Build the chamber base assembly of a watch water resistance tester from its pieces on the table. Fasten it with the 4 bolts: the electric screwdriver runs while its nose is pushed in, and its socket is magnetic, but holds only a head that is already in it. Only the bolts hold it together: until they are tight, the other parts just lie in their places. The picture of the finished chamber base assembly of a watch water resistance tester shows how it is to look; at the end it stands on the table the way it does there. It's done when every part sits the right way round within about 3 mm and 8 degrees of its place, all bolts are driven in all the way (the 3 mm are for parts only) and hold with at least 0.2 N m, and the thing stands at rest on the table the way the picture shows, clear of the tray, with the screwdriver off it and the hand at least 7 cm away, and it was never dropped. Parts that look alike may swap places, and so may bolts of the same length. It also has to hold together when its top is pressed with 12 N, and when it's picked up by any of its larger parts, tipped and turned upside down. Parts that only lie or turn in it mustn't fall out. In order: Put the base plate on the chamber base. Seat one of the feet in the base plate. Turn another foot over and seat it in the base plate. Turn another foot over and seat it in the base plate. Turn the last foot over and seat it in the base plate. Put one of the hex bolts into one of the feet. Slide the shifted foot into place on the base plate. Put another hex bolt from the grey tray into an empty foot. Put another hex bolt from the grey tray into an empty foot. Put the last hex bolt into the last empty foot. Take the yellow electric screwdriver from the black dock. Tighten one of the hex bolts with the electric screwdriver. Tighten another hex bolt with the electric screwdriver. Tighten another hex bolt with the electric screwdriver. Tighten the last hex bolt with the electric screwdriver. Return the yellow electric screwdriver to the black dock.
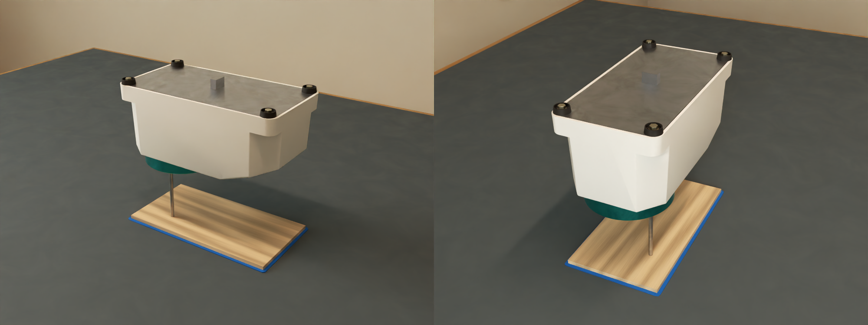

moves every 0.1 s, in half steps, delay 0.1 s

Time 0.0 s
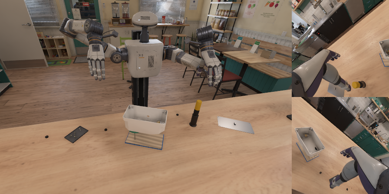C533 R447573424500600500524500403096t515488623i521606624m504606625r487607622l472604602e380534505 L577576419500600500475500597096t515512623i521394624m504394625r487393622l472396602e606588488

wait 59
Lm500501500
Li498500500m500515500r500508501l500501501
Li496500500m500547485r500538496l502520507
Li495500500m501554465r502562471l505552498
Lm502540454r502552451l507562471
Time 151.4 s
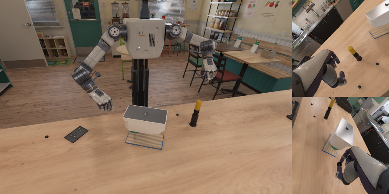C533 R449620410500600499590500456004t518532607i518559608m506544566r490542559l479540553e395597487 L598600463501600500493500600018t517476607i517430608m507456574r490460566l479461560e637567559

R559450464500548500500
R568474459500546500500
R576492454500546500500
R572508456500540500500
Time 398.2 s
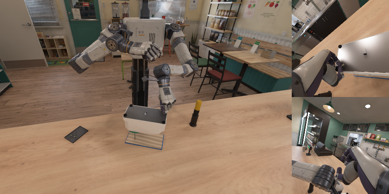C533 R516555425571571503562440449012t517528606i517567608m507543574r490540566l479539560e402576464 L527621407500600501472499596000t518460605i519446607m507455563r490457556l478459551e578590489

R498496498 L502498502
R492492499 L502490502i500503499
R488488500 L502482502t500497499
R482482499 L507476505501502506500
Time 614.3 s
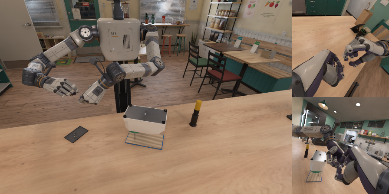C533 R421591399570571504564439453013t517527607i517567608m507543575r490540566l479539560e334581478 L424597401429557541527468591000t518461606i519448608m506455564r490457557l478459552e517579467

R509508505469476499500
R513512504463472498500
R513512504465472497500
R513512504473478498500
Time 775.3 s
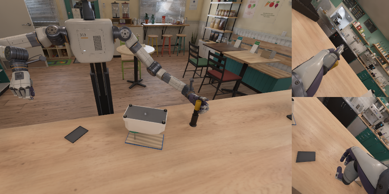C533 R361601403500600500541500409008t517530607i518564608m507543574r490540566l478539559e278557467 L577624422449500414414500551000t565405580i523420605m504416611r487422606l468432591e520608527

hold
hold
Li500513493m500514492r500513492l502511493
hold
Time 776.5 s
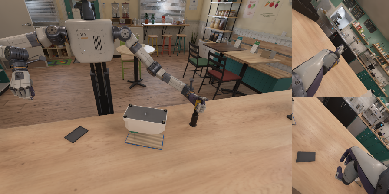C533 R360601403500600500541500409008t517530607i518564608m507543574r490540566l478539559e278557467 L576624421448500414414500552000t564405580i522447580m505447581r488448582l470441585e520608527

Li500500499m500500499r500500499l500502498
Li500500499m500500499r500501499
R500500500 Li500501499m500501499r500501498l500502498
Li500501498m500501498r500501498l500502498
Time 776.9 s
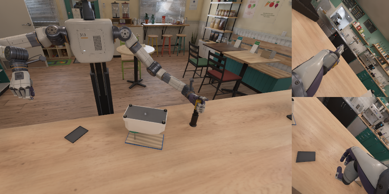C533 R360601403500600500541500409008t517530607i518564608m507543574r490540566l478539559e278557467 L576624421449500414414500551000t565405580i522447581m505448582r488448583l470443583e520608527

Ll500502498
Ll500502498
Lm500501497r500501498l500502498
Li500501498
Lr500501498
hold
Li500501498m500501497r500501498
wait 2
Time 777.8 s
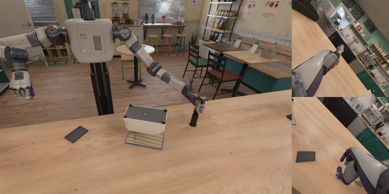C533 R360601403500600500541500409008t517530607i518564608m507543574r490540566l478539559e278557467 L576624421448500414414500552000t565405580i522448580m505449581r488449581l470445581e520608527

Lr500501498
Lt500499500
hold
hold
Li500501498r500501498
hold
hold
hold
Lm500501497
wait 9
Rt500499500i500501500
R506498499500498500500t500494500i499506500 L502500502
R516496498500496500500 L502498502
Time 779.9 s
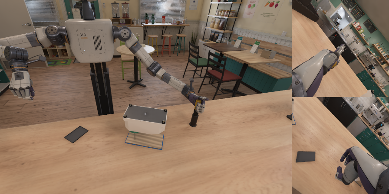C533 R361601403500600500541500409011t517528607i518566608m507543574r490540566l478539559e278557467 L576624421448500414414500552000t568406580i522448580m505449581r488449581l470445581e520608527

R533494493502494498500 L502492502
R549490490505490495500 L502484502
R567486489507486495500 L502476502i500501497r500501498
R583482487507482495500 L500470502m500501497
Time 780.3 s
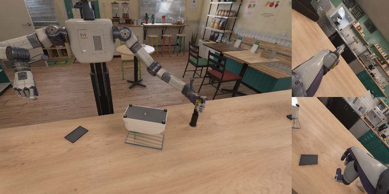C533 R368599402502600502546501411017t517524607i517570608m507543574r490540566l478539559e282561462 L577622421449499414414500551000t568406580i522448580m505450580r488450581l470445581e520608528

R595480485507478493500 L500466502502500498500r500501498
R600480482507478493500 L500466500
R602480482509478493500e578520429 L500466500
R600480482509478493500 L498468500r500501498
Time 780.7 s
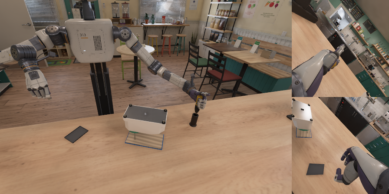C533 R391595398506599510561504421017t517524607i517570608m507543574r490540566l478539559e300570444 L577615422448500414414500552000t568406580i522449580m505450580r488450581l470446581e522606532

R601480484509478491500 L500466500m500501497
R601482484509478491500 L500464500
R600480482509478491500 L500464502
R600478482507478491500 L498468502r500501498
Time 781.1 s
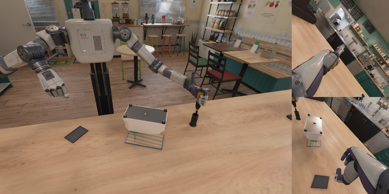C533 R410591395509598517572505430017t517524607i517570608m507543574r490540566l478539559e314572435 L577609421449500414414500551000t568406580i522449580m505450580r488451580l470446581e524604534

R600478482507478493500 L500468500
R600480482509478493500 L500466500l500501499e516482514
R602480482509478491500 L496464499502504500500
R598482482507478491500 L490466500502508500500
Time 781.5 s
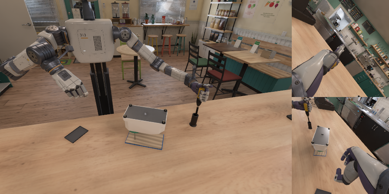C533 R435586391511596526584505445017t517524607i517570608m507543574r490540566l478539559e340570425 L576601421448500415415500552000t568406580i522449580m505450580r488451580l470446581e528600538

R599480484507478491500 L479464497500514498500
R600478482509480491500 L467462493500522498500r500501498
R598478482509480491500 L450458490502534500500
R596482483507480493500 L435456486502544500500e525468482
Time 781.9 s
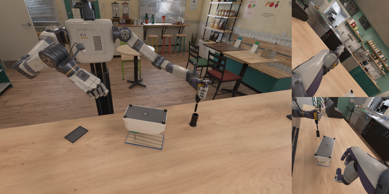C533 R456582388512593534592503460017t517524607i517570608m507543574r490540566l478539559e363564422 L569593420435501424424500565000t568406580i522449580m505450580r488451580l470446580e531596537

R585484485505482493500 L425454486500550500500
R571486487505486493500e596444515 L417456485500554500500
R551488490503490495500 L412452481500558498500
R533492493502494498500 L410452480502558498500
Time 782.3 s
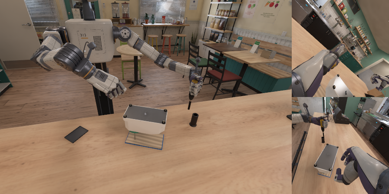C533 R472579385511591540596501471017t517524607i517570608m507543574r490540566l478539559e384553426 L551584418411500454454500589000t568406580i522449580m505450580r488451580l470446580e535591528

R517496495500496498500 L407452478502558498500
L407454476500558498500
L409454476500558498500e494472408
Re493496497 L410456480500554498500m500501497
